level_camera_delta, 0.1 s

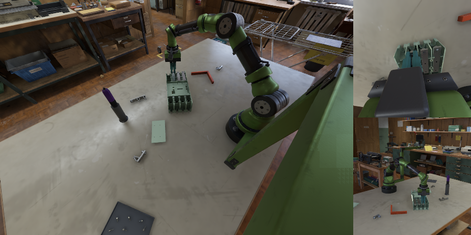R -24 460 713, 0 100 -3, 100 0 8, 7. Camera 536, 0 81 58, 100 0 0

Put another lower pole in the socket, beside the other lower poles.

R500503500500500500493
